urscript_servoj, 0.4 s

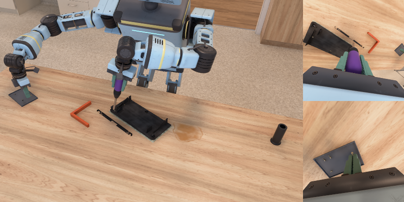R joints 89 74 -71 75 -92 76 -148, 486 -581 36, 4 6 -100, 54 84 7, 2. L joints 123 14 -81 87 -79 87 -107, 505 -25 244, -4 -24 -97, 0 -97 24, 34. Torso joints 386. Base. Camera 1341 382 942, -73 -22 -65, -30 95 1
servoj([1.5567, 1.2889, -1.2466, 1.3080, -1.6060, 1.3339, -2.5789]) # right
rq_move(251) # right
servoj([2.1504, 0.2510, -1.4135, 1.5101, -1.3866, 1.5233, -1.8629]) # left
rq_move(176) # left
set_torso([0.386])
set_base([0.000, 0.000, 0.0000])

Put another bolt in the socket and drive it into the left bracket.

servoj([1.5121, 1.3008, -1.2002, 1.5055, -1.4796, 1.2931, -2.2212]) # right
rq_move(255) # right
servoj([2.1501, 0.2518, -1.4130, 1.5114, -1.3863, 1.5229, -1.8623]) # left
rq_move(196) # left
set_base([0.000, 0.000, -0.0001])
